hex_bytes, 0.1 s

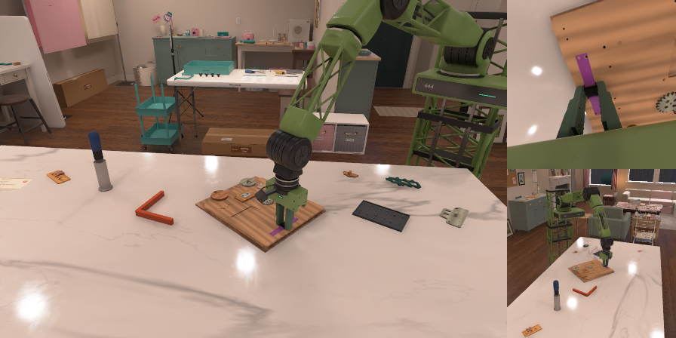R 89 576 764, -1 100 0, -70 -1 71, 21. Base. Camera 593, 0 45 89, 100 0 0

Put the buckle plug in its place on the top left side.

800800800800800800A70800800800
